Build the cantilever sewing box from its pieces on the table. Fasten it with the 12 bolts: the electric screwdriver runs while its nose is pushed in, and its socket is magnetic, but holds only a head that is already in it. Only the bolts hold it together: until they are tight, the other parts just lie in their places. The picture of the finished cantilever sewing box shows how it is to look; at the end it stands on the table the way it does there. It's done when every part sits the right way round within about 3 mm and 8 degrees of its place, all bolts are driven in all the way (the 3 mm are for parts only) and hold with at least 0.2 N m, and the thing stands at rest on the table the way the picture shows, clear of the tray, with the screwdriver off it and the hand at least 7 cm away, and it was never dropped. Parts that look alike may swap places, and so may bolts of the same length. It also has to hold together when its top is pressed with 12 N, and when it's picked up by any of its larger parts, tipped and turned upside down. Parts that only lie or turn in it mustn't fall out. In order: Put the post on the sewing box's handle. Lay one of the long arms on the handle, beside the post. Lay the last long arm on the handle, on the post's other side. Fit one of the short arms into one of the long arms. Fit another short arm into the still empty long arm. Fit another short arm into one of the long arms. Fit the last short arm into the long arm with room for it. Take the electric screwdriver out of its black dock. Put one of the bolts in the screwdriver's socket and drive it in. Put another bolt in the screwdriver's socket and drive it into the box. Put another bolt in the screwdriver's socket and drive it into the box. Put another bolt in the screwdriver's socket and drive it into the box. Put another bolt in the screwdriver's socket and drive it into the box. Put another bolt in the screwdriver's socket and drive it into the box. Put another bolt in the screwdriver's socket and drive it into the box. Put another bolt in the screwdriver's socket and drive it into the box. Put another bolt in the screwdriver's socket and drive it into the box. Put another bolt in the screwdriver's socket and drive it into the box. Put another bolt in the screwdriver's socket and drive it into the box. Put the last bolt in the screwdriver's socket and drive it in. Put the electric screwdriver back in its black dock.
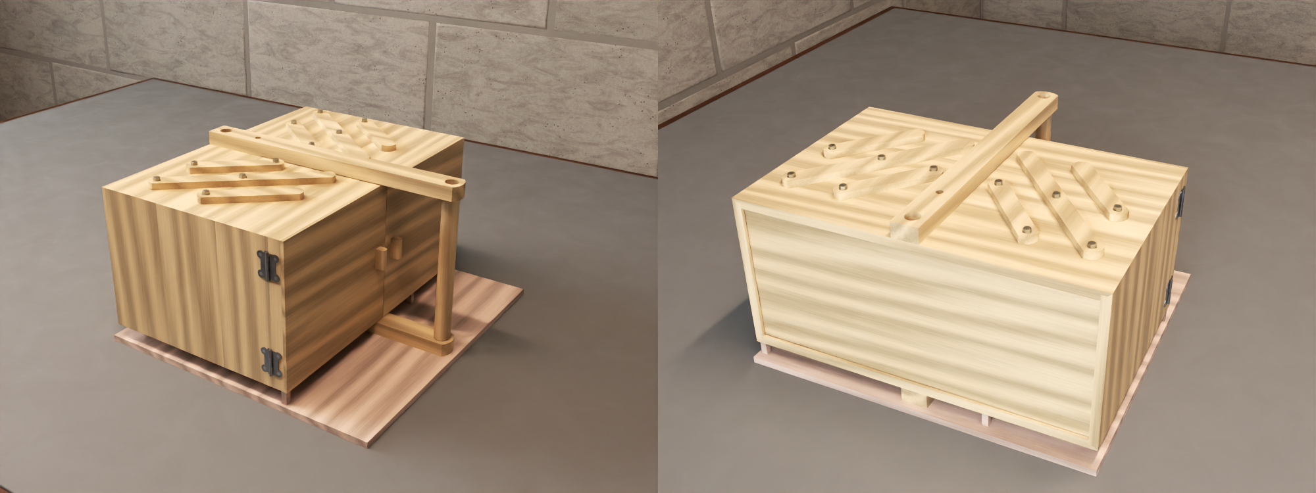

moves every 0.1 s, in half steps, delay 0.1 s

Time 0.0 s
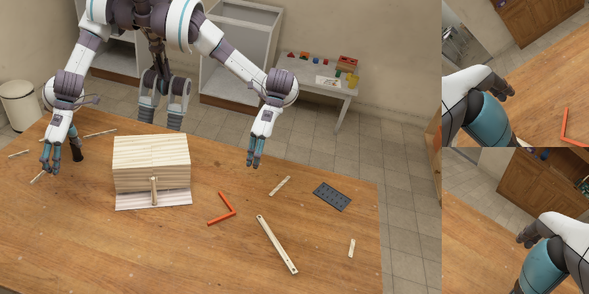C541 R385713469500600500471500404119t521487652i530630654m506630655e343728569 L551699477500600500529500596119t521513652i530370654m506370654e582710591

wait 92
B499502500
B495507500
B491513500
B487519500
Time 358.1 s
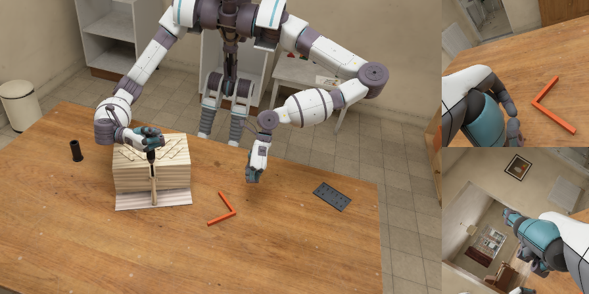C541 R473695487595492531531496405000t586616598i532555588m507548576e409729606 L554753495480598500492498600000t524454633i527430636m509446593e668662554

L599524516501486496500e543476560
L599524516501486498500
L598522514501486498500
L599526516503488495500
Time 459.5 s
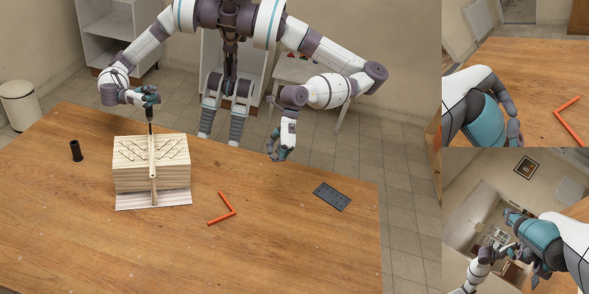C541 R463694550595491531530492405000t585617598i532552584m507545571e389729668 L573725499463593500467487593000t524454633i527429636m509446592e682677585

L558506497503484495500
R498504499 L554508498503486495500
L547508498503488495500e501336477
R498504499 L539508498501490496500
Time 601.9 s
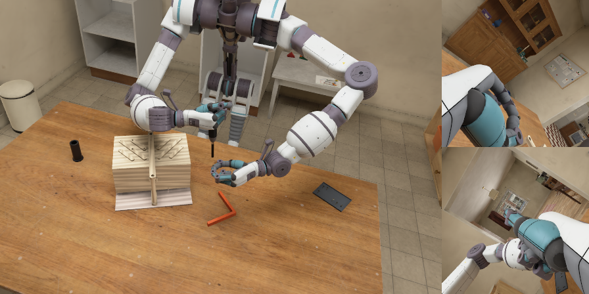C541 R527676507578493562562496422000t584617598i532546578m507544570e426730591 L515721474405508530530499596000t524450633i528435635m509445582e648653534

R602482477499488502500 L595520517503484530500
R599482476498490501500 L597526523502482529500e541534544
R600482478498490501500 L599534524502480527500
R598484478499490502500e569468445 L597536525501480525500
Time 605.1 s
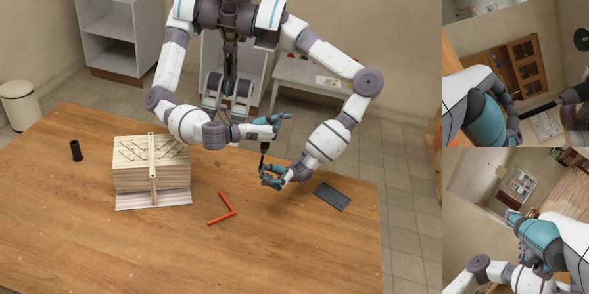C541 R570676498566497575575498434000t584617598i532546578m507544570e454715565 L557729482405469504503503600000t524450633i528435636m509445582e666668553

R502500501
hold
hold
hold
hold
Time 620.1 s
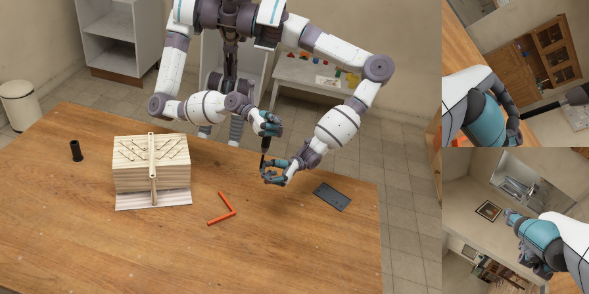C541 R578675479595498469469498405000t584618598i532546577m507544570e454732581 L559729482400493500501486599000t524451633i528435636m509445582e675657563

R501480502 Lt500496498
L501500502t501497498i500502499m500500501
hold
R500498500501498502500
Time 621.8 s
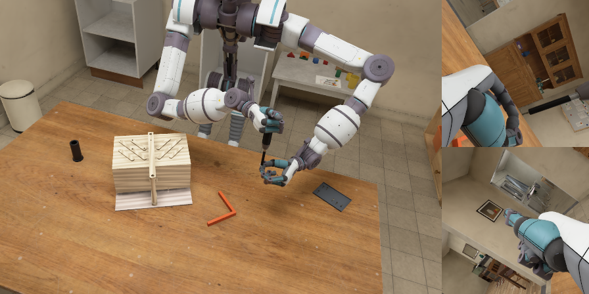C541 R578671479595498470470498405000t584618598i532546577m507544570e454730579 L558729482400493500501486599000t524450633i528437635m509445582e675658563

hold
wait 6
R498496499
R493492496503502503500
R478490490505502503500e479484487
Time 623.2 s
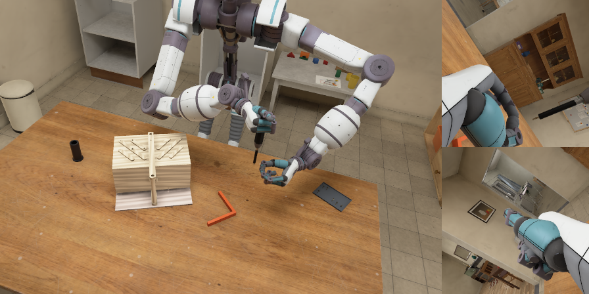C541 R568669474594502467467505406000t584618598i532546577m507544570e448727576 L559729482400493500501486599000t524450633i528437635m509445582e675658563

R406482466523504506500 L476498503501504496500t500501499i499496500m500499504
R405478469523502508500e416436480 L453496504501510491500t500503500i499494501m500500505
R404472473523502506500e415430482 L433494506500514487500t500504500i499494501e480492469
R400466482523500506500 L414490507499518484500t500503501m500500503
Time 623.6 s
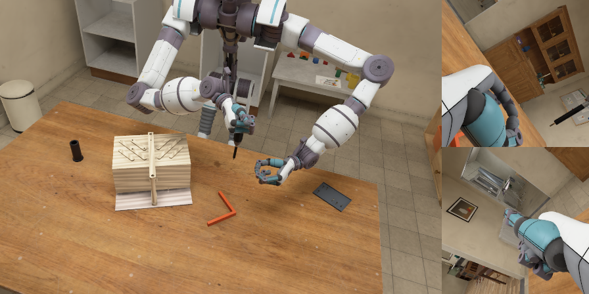C541 R549666467593509465464519409000t584618598i532546577m507544570e433717573 L552729483400498505505485599000t524452633i527432635m509445587e674657562

R396470490523496506500e408428501 L405490512500518481500m500500503
R395472499522492504500 L398484517502520479500
R395476507520490502500e408438522 L398478517499522477500m500500503
R394484516520488502500 L401472520497522476500
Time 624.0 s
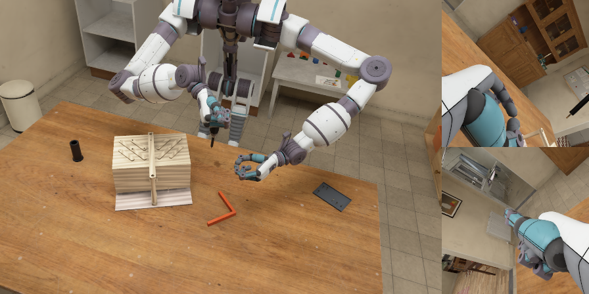C541 R528661466594515470466533412000t584618598i532546577m507544570e416704573 L532727486402511518517483597000t524454633i527429635m509445590e668655553

R394488522517486501500 L403468524497522476500m500500502
R397492532513484500500e418468552 L402468528495522476500m500500502e456468451
R402496541510482497500 L402468530494522475500
R403498546507480496500 L401474530492520473500
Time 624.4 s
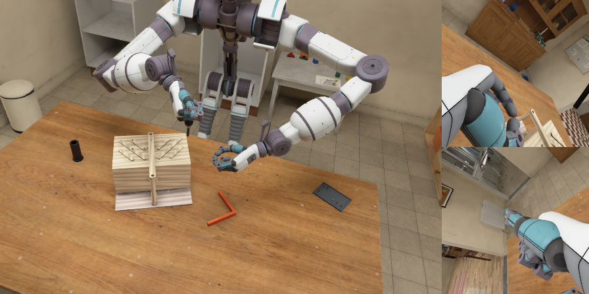C541 R507659471597516480475542413000t584618598i532546577m507544570e399696582 L512722492409527533529482594000t524454633i527429635m509445593e660651544

R405502550505480496500e438494569 L399480533489520472500
R410504553501480496500 L398490535489522472500
R415506555498480494500 L397488532487522472500
R415512557496478493500 L397492534485520471500
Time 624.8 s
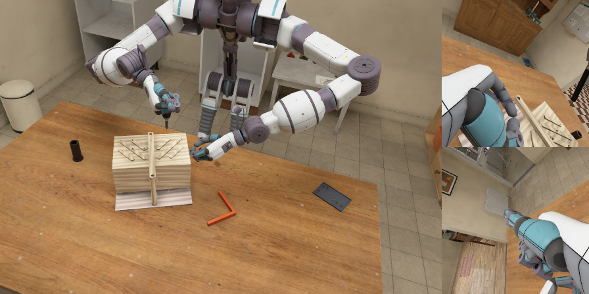C541 R489658483599512493488544411000t584618598i532546577m507544570e386695596 L492719499422546543539482590000t524454633i527429635m509445593e647647532

R415516557493478492500 L402494534482520470500
R420520560491480492500 L407494537480520470500e403474448
R425528563489482493500 L409496538479518473500e397468450
R426534567485482492500 L411506538477516474500
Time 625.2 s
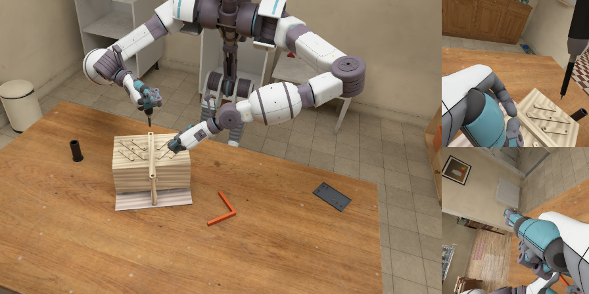C541 R472661495600506506503540408000t584618598i532546577m507544570e380700611 L472719506441566546549484586000t524454633i527429635m509445593e628643521

R429542568485482492500 L413516537475514472500
R430540565483484493500 L414522535473514475500e381484465
R433544567483484493500 L417532538471512475500
R431546569481484493500 L420542539471510475500
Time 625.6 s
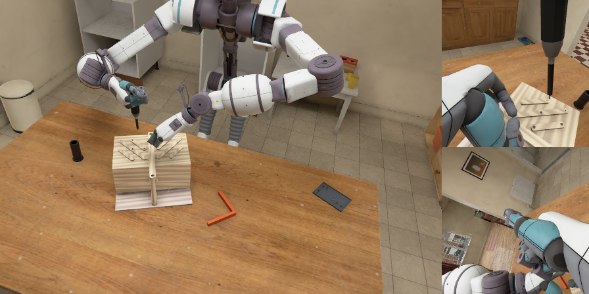C541 R457669509599502516514528405000t583618598i532546577m507544570e378708627 L455723513459583538555489583000t524454633i527429635m509445593e605639512

R432546571479486494500 L421546537470510478500e371506483
R434542572477486494500 L429540534471508482500
R438538571477486494500t495502499e512528561 L439532531474506485500
R445536565480488496500t494503499 L457520524481504487500
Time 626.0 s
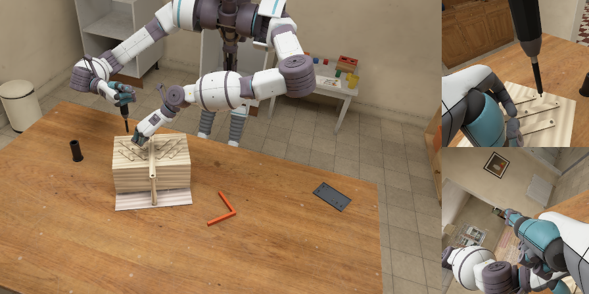C541 R443677525597500524524513404000t583618598i532546577m507544570e379716642 L440732520474594523559497581000t524454633i527429635m509445593e580640509

R452536556482490497500t493503499 L473510515487502491500
R467538542487490498500t493503499 L490506507
R479532525491492499500
R491524511
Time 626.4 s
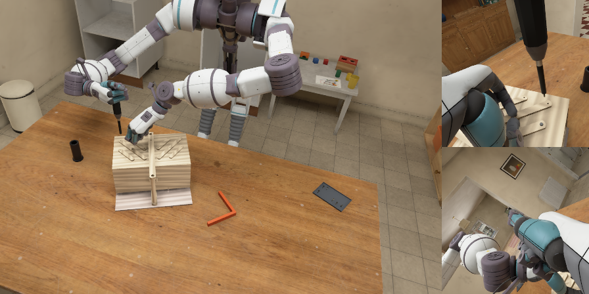C541 R434684536596500530530501405000t575621597i532546577m507544570e382720652 L435735523479597516560500580000t524454633i527429635m509445593e568640509

R497518503t498501499
hold
R501504502
hold
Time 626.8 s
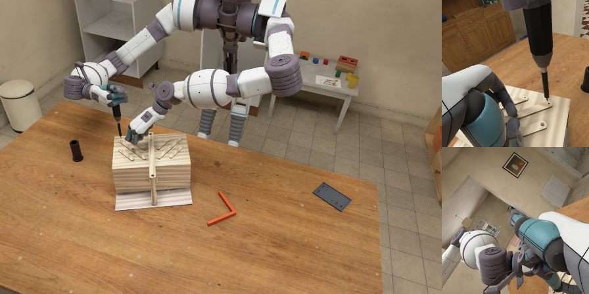C541 R433686536595500531531500405000t572623596i532546577m507544570e383722653 L436735522479596516560500580000t524454633i527429635m509445593e568640509

R500500500499500502500
L500500500
hold
hold
R501500502498500501500
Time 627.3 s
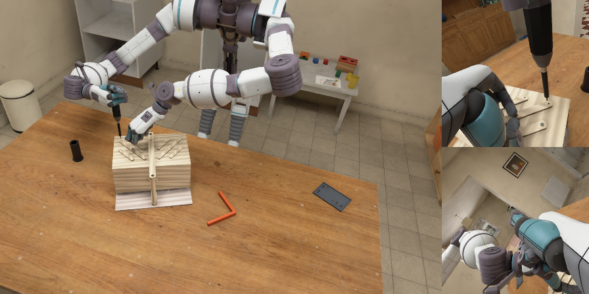C541 R433687536595500531531500405000t572623596i532546577m507544570e383722653 L435735522479596516560500580000t524454633i527429635m509445593e568640509

hold
hold
hold
R500498500
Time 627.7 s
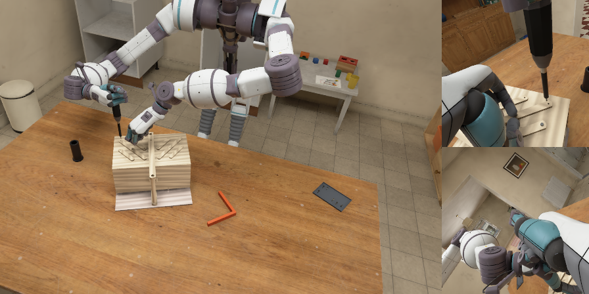C541 R433687537595500531531499405000t572623596i532546577m507544570e383722653 L435735523479596516560500580000t524454633i527429635m509445593e568640509

R500500500
R500504500
R499512502
R499516502
R499516502
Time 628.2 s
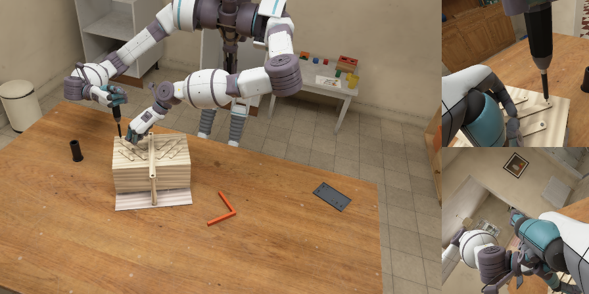C541 R433688537595500531531499405000t572623596i532546577m507544570e384722653 L435735522479596516560500580000t524454633i527429635m509445593e568640509

R501512502
R500508500
hold
R498504499
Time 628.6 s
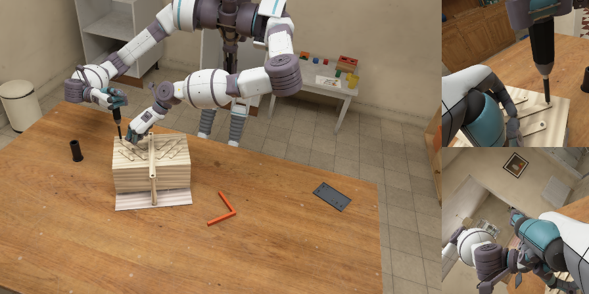C541 R433690537595500531531499405000t572623596i532546577m507544570e384723654 L435734523479596516560500580000t524454633i527429635m509445593e568640509

hold
hold
R500502500
hold
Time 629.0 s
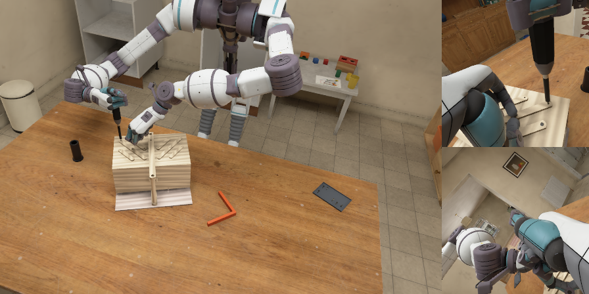C541 R432691537595501531531499405000t572623596i532546577m507544570e384723654 L436735523479596516560500580000t524454633i527429635m509445593e568640509

hold
hold
hold
hold
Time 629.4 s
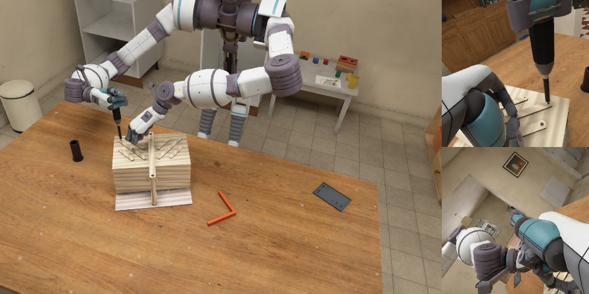C541 R433691537595501531531499405000t572623596i532546577m507544570e384723654 L436735523479596516560500580000t524454633i527429635m509445593e568640509

R499498498
R500496500
R498494501
hold
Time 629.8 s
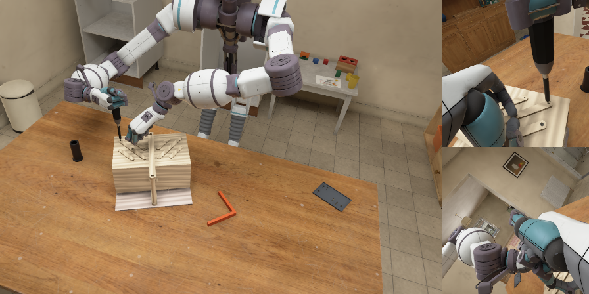C541 R433691537595501531531499405000t572623596i532546577m507544570e384723654 L435735523479596516560500580000t524454633i527429635m509445593e568640509

R498498501
hold
R501502502
hold
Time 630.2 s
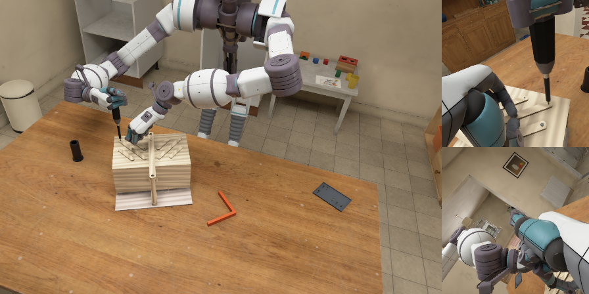C541 R432690537595500531531499405000t572623596i532546577m507544570e384723654 L435734523479596516560500580000t524454633i527429635m509445593e568640509

hold
R500500500
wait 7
R500502500
R500504500
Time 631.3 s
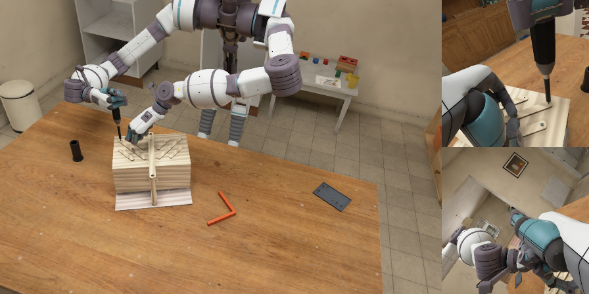C541 R432691537595500531531499405000t572623596i532546577m507544570e384723654 L435734522479596516560500580000t524454633i527429635m509445593e568640509

R500506500
R500506500
R502508499
R502506501
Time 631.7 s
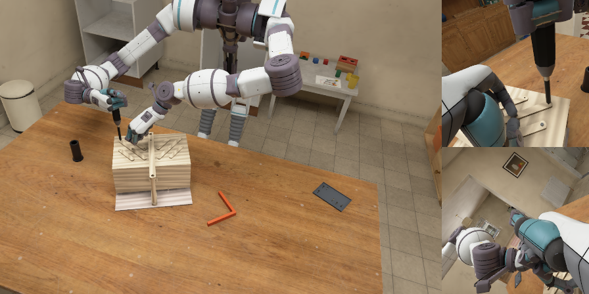C541 R432692537595500531531499405000t572623596i532546577m507544570e385724654 L435735523479596516560500580000t524454633i527429635m509445593e568640509

hold
hold
hold
hold
R499502498e513518496
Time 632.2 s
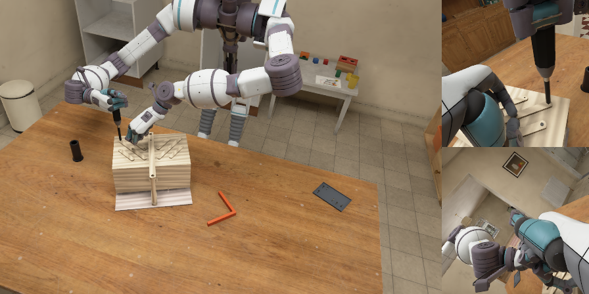C541 R432693537595501531531499405000t572623596i532546577m507544570e385724654 L435735523479596516560500580000t524454633i527429635m509445593e568640509

R500504500
R500506500
hold
hold
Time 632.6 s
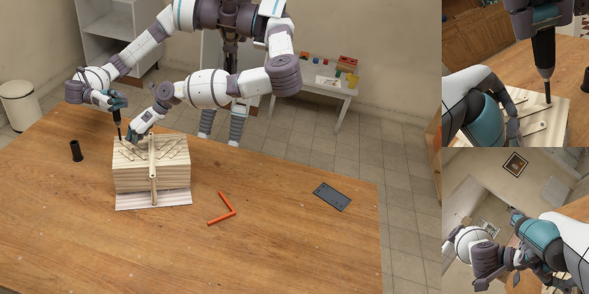C541 R432693537595501531531499405000t572623596i532546577m507544570e386726654 L436734523479596516560500580000t524454633i527429635m509445593e568640509

hold
R498506499
L501500498
L505496490499504496500e501480502
Rt501499501 L514492477500508494500
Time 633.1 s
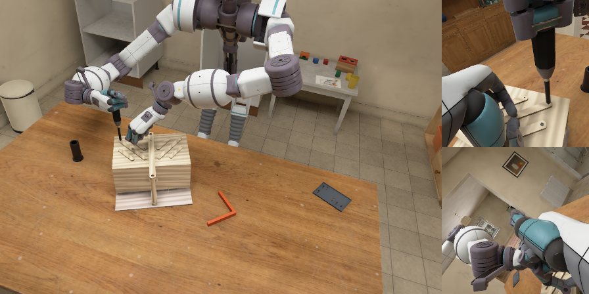C541 R432693537595501531531499405000t572623596i532546577m507544570e386726654 L436734523479596516560500580000t524454633i527429635m509445593e568640509

Rt504498501 L528484460501512491500
R500508500 L545484450504514486500e528442504
L561474439505518484500
L572472436507520483500e545426509
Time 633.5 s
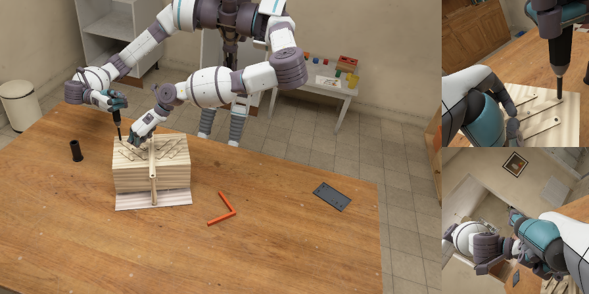C541 R432694537595501531531499405000t575621597i532546576m507544570e387726654 L442732516487597518566495575000t524454634i527429635m509445593e571632509

Rt498501500 L582476441508520485500
Rt497502499 L588478446509518487500
Rt496502499 L594482450509518489500e572478509
L597486454509518489500
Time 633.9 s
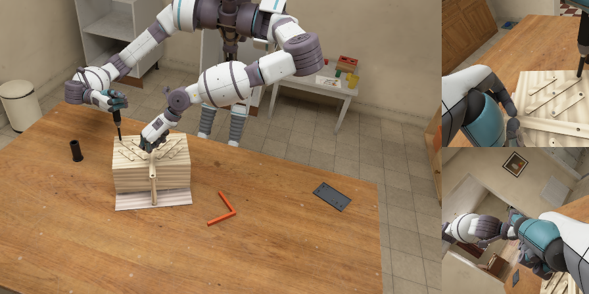C541 R432694537595502531531499405000t575622597i532546576m507544570e386726654 L458727504500597523574485565000t524454633i527429635m509445593e583621511

Rt499500500 L598490459510520491500
Rt503499501 L600492465510520493500e585518512
R499506498t506498501 L606496470511518495500
L607496473511518495500e587524519
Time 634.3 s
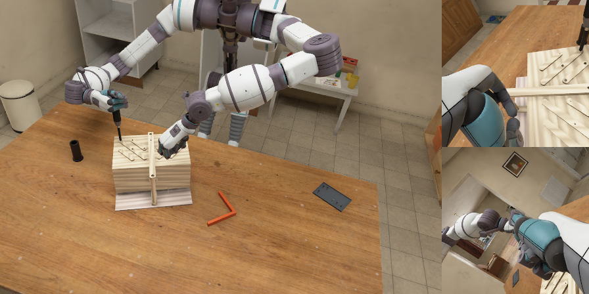C541 R432694537595502531531499405000t573622596i532546576m507544570e386726654 L479725496509595529581477553000t524454633i527429635m509445593e600621513

Rt504498501 L609500479511518495500
Rt505497501 L605498482510518497500e582524523
L607504488510518497500
L608504490508518500500e578528530
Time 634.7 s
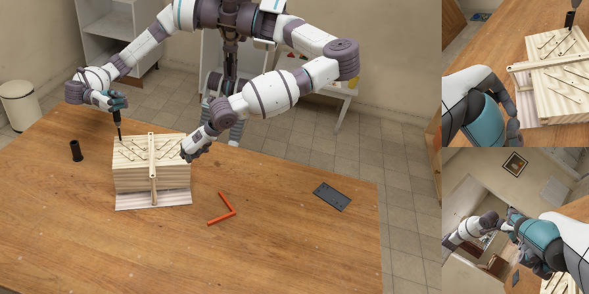C541 R432694537595502531531499405000t580619598i532546576m507544570e387726654 L501724492514593533587472541000t524454633i527429635m509445593e617626518

Rt498501500 L606496491509518501500
Rt494503499 L607500494509518501500
Rt492504499 L609508502509518501500e572524538
R498504501t493503499 L607502503505518503500
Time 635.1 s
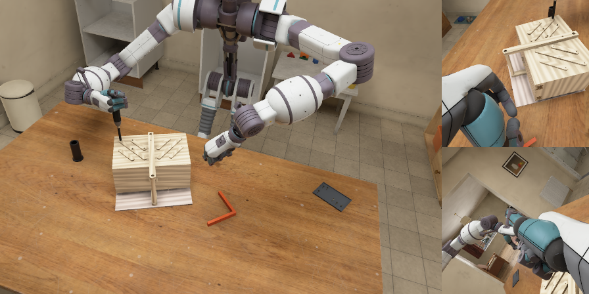C541 R432694537595501531531499405000t580619598i532546576m507544570e387726654 L523724490518592536591471529000t524454633i527429635m509445593e634632525

L606502503506516505500
R498506501t499501500 L606504505506516505500e564518545
Rt503499501 L607506507506516505500
Rt507497501 L605510510504518505500
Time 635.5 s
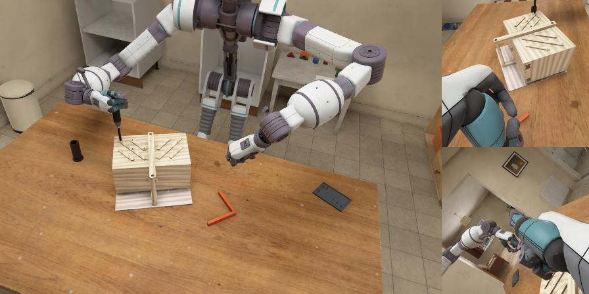C541 R432694537595502531531499405000t574622597i532546576m507544570e387726654 L545724491518591536595474517000t524454633i527429635m509445593e649636534

Rt507496501 L605522514504518507500e557520549
L605526516502516508500
L603530516502516508500
Rt497502500 L601532517502516508500
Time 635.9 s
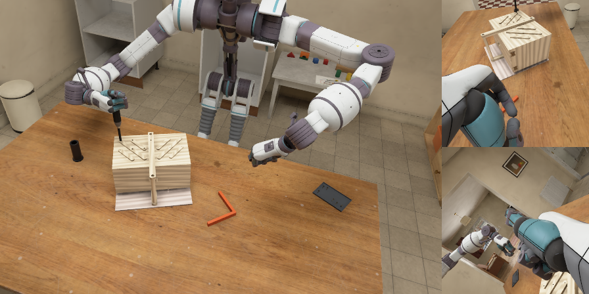C541 R432695537595502531531499405000t582618598i532546576m507544570e387726654 L567728494517592535598480505000t524454633i527429635m509445593e661640545

Rt493503499 L600540518500516508500e539516547
R499506498t492504499 L599546516499514509500
L595550515499514509500
Rt496502499 L595558517499514509500
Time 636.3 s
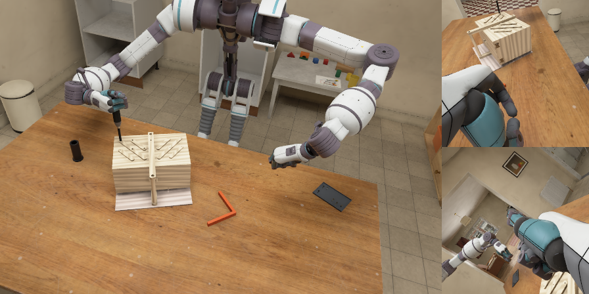C541 R432694537595502531531499405000t577621597i532546576m507544570e387726654 L588735497514593533599487494000t524454633i527429635m509445593e671644556

Rt499500500 L591562518497514509500
Rt503499500 L589562519497514509500
R498506501t507497501 L589562519497514509500e516508526
Rt508497501 L587560519495514510500
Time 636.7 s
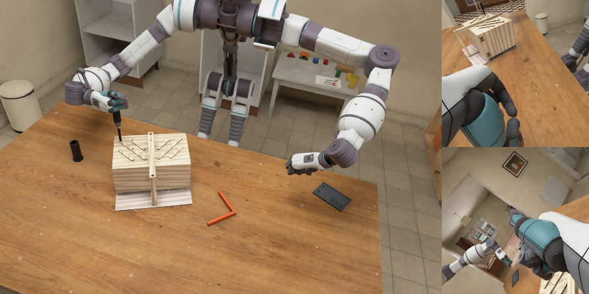C541 R433695537595502531531499405000t575621597i532546576m507544570e387726654 L607748501510595530599494485000t524454633i527429635m509445593e676649563

L587560519493514511500
L586560522491514511500
L588558521491514511500
L587558519489516512500
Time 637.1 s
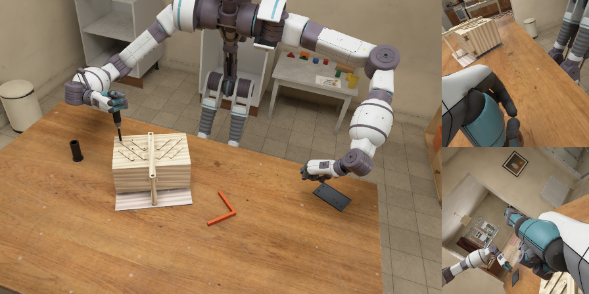C541 R432695537595502531531499405000t583618598i532546576m507544570e387726654 L625760505505597524597502475000t524454633i527429635m509445593e679651569

L583558518490516514500
L576556516491514511500
L562548512492512509500
L545538509494510506500e495506489
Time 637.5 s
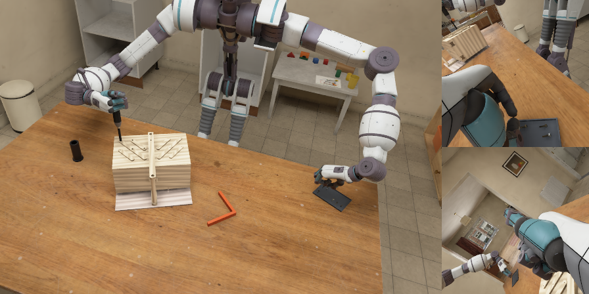C541 R432695537595502531531499405000t584618598i532546576m507544570e387726654 L642772509497599517593509465000t524454633i527429635m509445593e680654571

L525526505
L511516501
hold
L501502502500500500500
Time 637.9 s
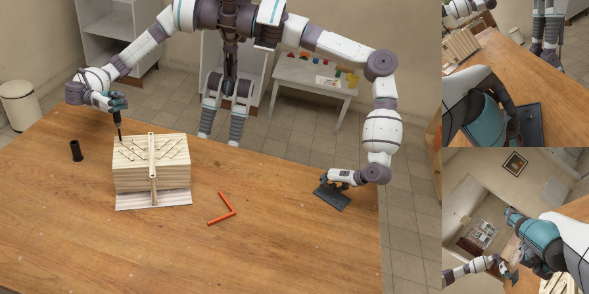C541 R432695537595502531531499405000t584618598i532546576m507544570e386726654 L648778510495599514591511460000t524454633i527429635m509445593e679655569

L500500500
hold
hold
hold
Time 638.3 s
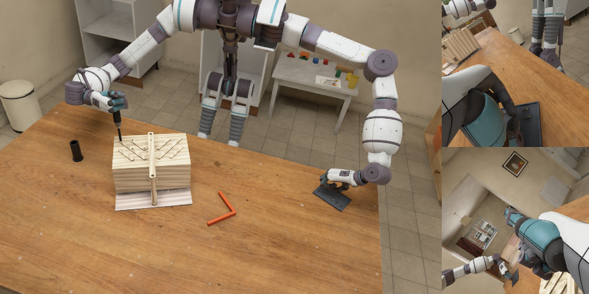C541 R432695537595502531531499405000t584618598i532546576m507544570e387726654 L648778510494599514591511460000t524454633i527429635m509445593e679655569

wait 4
R499506498
hold
L499504504
L499508509500498500500
L498514515500496500500
R498504501 L500516519500494500500
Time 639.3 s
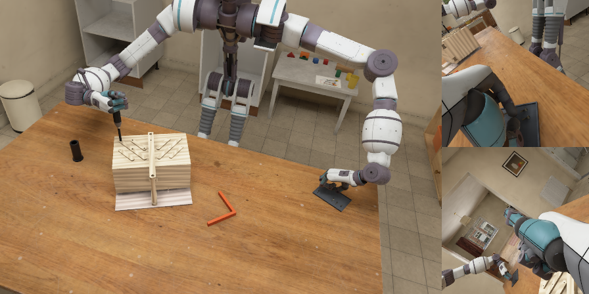C541 R433695537595502531531499405000t584618598i532546576m507544570e387726654 L648779511494599514591511461000t524454633i527429635m509445593e679655570

L498520520500494500500
L498520515500494500500
L499518509
L499514502
